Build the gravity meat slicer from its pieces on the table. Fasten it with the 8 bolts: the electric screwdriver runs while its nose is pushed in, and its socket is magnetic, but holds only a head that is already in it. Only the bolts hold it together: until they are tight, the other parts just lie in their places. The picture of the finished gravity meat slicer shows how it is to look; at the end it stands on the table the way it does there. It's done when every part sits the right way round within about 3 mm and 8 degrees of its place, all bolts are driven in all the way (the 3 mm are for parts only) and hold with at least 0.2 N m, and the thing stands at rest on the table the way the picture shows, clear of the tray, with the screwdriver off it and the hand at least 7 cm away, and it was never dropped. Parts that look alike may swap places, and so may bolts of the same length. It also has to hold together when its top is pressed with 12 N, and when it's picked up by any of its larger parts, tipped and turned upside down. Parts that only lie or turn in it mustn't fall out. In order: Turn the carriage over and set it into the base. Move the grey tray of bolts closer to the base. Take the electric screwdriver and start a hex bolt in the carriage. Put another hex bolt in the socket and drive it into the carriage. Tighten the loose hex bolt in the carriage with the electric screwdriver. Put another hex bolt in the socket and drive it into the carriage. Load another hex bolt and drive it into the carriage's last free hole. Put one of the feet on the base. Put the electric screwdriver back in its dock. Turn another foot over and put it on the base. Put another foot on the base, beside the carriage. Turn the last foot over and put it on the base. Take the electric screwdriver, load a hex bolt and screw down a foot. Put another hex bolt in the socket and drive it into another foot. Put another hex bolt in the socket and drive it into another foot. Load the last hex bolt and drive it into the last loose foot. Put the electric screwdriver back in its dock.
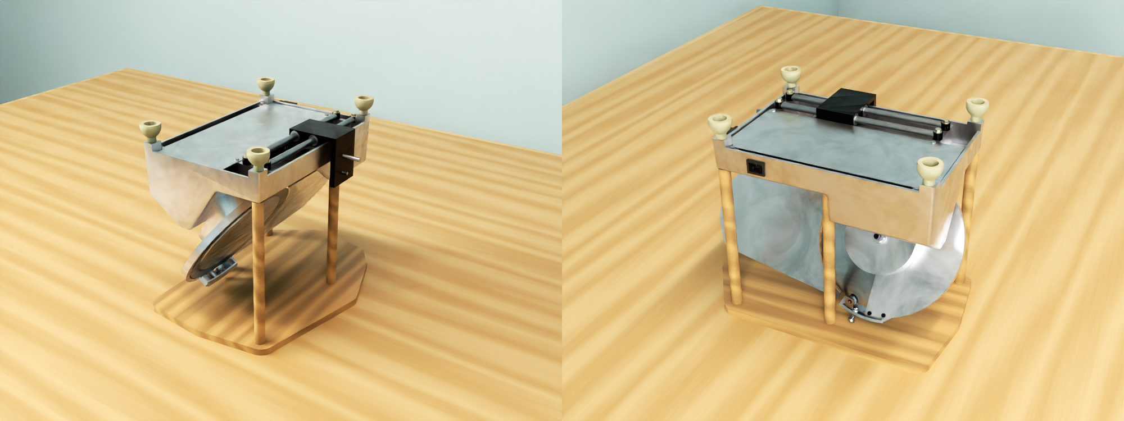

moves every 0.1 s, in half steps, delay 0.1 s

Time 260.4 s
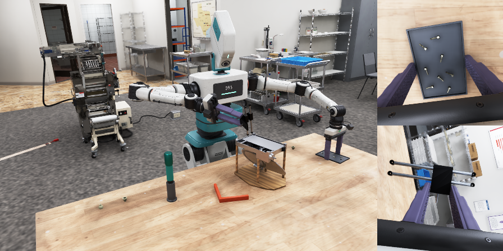C520 R546601533576517437485411457038e427583607 L689692624500600499418500443095e665609693

R445498482501512495500e474518527
R446502484503512493500
R452502487502510492500e477526523
R456508489503510493500
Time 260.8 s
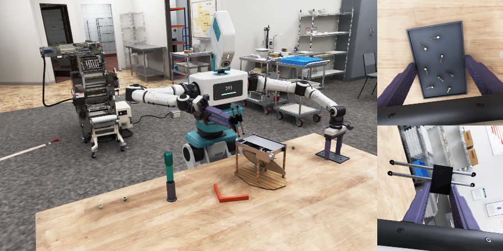C520 R534601529571515431477413457038e422587613 L689692624500600499418500443095e665609693

R464510494503508493500e484538519
R476514498502506492500
R487512501500502493500
R499514505500500493500
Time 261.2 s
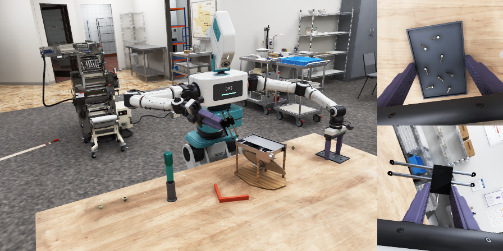C520 R527603527567513427470415457038e418596617 L689692624500600499418500443095e665609693

R509514511502498492500e500530500
R517512513503496493500e504538495 Le499496498
R524510513501494495500e508538490
R537506519501490495500e512544486 Le496494498
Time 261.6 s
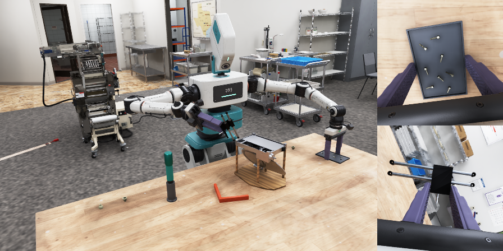C520 R527606529568511428466417456038e418602617 L689692624500600499418500443095e665610694

R548500525502488492500e517546482
R557494528502488492500e521546478 Le496494498
R552494527502488492500e521548480
R537492519501492495500e518538487 Le495496499
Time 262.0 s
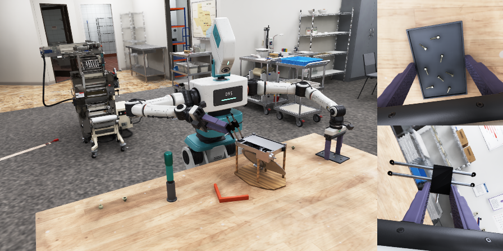C520 R534609533573509432466419453038e420607614 L689692624500600499418500443095e665609694

R527492514500494496500e515526493
R521496511499494498500e512514497 Le496496498
R512496509499496498500
hold
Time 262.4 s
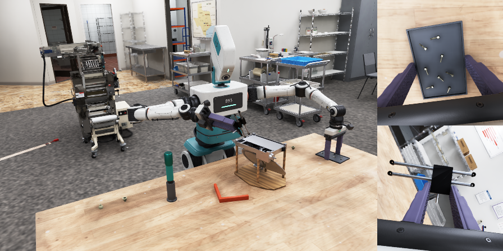C520 R541608536577508437467420450038e422613610 L689692624500600499418500443095e665609693

Re503502505
Le502500499
Re503504505
R501498502 Le503494498
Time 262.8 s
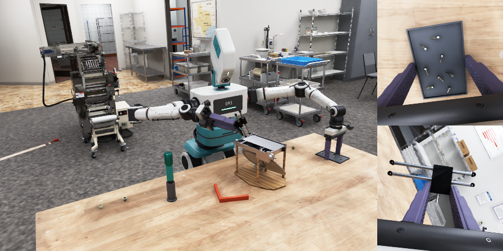C520 R542608537577507437467420450038e423612611 L689692624500600499418500443095e664610693

Re504508502
Le502492499
hold
hold
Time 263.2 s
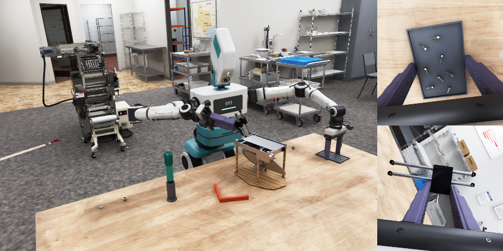C520 R542608536577508437467420450038e423612611 L689692624501600499418500443095e664610693

hold
hold
hold
hold
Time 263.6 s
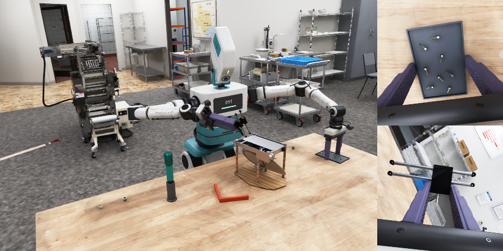C520 R542608537577507437467420450038e423611611 L689692624500600499418500443095e664609693

hold
hold
hold
hold
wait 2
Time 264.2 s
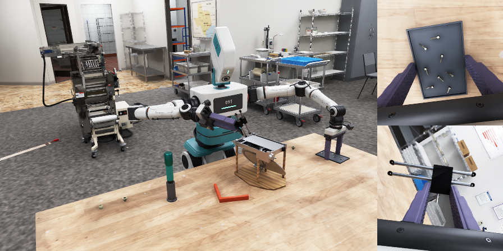C520 R542608537577507437467420450038e423611611 L689692624501600499418500443095e664609693

hold
hold
hold
hold
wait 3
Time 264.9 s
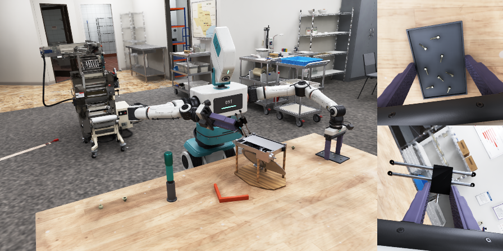C520 R542608537577507437467420450038e423611611 L689692624500600499418500443095e664609693

hold
hold
hold
hold
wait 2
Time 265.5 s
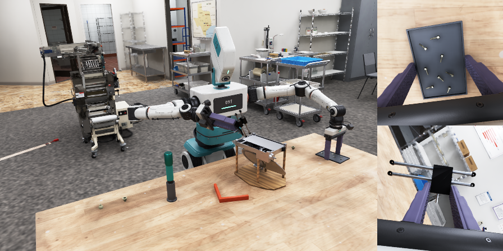C520 R542608537577507437467420450038e423611611 L689692624500600499418500443095e664609693

hold
hold
hold
hold
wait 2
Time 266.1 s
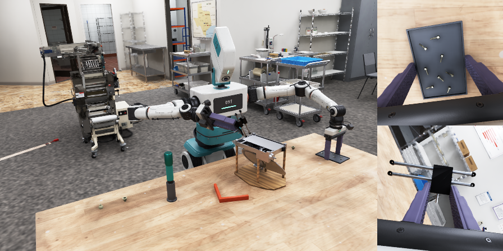C520 R542608537577507437467420450038e423611611 L689692624500600499418500443095e664609693

hold
hold
hold
hold
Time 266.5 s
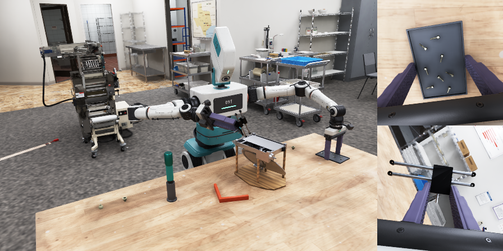C520 R542608537577507437467420450038e423611611 L689692624500600499418500443095e664609693

hold
hold
hold
hold
hold
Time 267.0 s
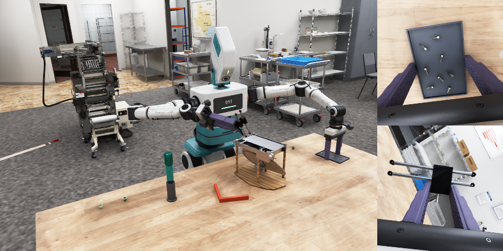C520 R542608537577507437467420450038e423611611 L689692624500600499418500443095e664609693

hold
hold
hold
hold
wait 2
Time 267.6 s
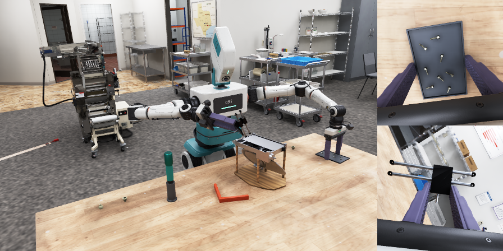C520 R542608537577507437467420450038e423611611 L689692624500600499418500443095e664609693

hold
hold
hold
hold
hold
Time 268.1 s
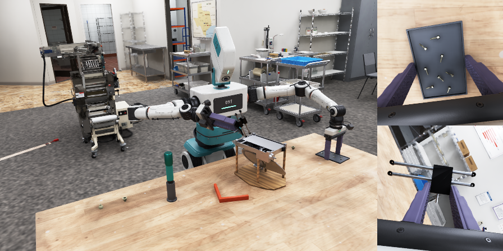C520 R542608537577507437467420450038e423611611 L689692624500600499418500443095e664609693

hold
hold
hold
hold
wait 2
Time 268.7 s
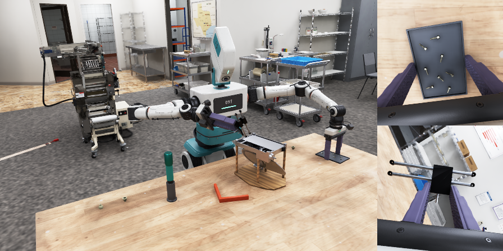C520 R542608537577507437467420450038e423611611 L689692624500600499418500443095e664609693

hold
hold
hold
hold
hold
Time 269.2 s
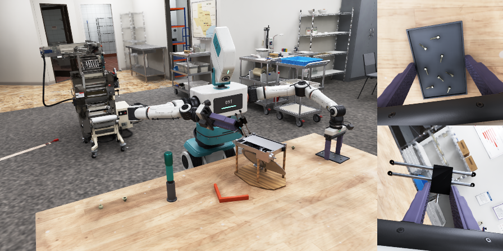C520 R542608537577507437467420450038e423611611 L689692624500600499418500443095e664609693

hold
hold
hold
hold
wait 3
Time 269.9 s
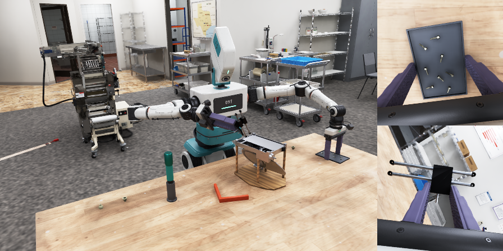C520 R542608537577507437467420450038e423611611 L689692624500600499418500443095e664609693

hold
hold
hold
hold
hold
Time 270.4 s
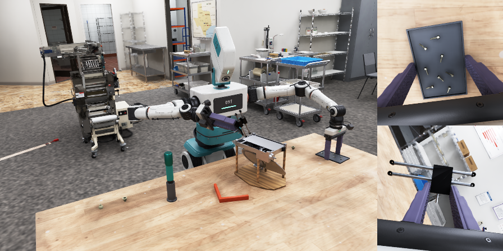C520 R542608537577507437467420450038e423611611 L689692624500600499418500443095e664609693

hold
hold
hold
hold
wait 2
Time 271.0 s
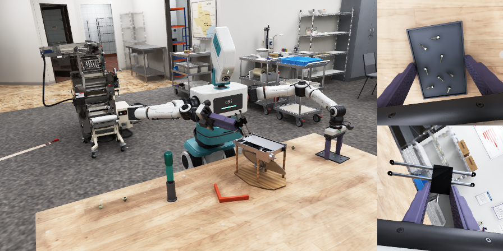C520 R542608537577507437467420450038e423611611 L689692624500600499418500443095e664609693

hold
R503498501e501488502
R505498501
Re501480502
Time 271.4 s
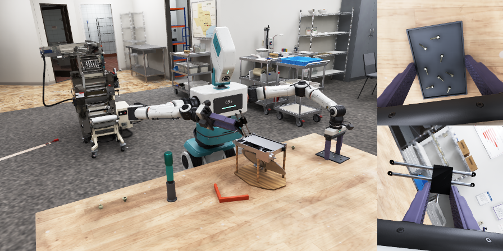C520 R542608537577508437467420450038e423610611 L689692624500600499418500443095e664609693

R500502500e500474504
R496498500
R495500499e498486508
hold
